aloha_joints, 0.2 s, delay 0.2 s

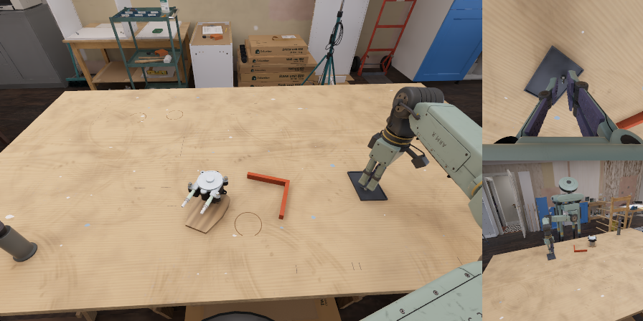R joints 79 98 -92 75 -80 91 141, 682 -395 48, -1 4 -100, -58 81 4, 16. Torso joints 580. Base. Camera 239 -3 555, 73 -3 -68, -4 -100 0
[1.381, 1.713, -1.608, 1.315, -1.393, 1.588, 2.454, 0.13, 0.580, 0.000, 0.000, 0.000]

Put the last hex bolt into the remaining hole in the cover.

[1.388, 1.686, -1.615, 1.336, -1.405, 1.550, 2.452, 0.13, 0.580, 0.000, 0.000, 0.000]
